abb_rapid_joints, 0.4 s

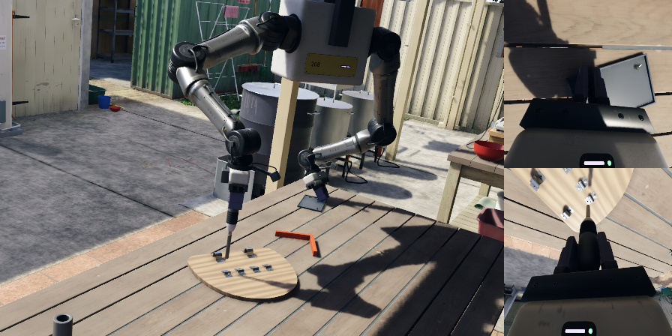R joints 54 65 -85 87 75 -63 -44, 464 -468 231, 0 -1 -100, 94 -35 0, 31. L joints -8 24 -108 84 -43 -98 -37, -43 154 25, 61 27 -75, 41 -91 0, 6. Torso joints 570. Base. Camera 1803 -1072 801, -86 41 -30, 39 91 13
T_ROB_R: MoveAbsJ [54.5,64.9,-84.8,87.0,75.3,-62.5,-44.5], vmax, fine, tool0;
T_ROB_R: g_MoveTo 31.2;
T_ROB_L: MoveAbsJ [-8.4,23.9,-108.3,84.3,-43.2,-97.9,-36.9], vmax, fine, tool0;
T_ROB_L: g_MoveTo 5.8;
Set_torso [570.0];
Set_base [0.0,0.0,0.0];

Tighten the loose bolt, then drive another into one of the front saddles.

T_ROB_R: MoveAbsJ [54.5,65.0,-84.7,87.0,75.5,-62.5,-44.6], vmax, fine, tool0;
T_ROB_R: g_MoveTo 0.0;
T_ROB_L: MoveAbsJ [-8.4,24.2,-108.4,85.5,-43.4,-98.7,-37.5], vmax, fine, tool0;
T_ROB_L: g_MoveTo 4.9;
Set_base [0.1,-0.2,0.0];
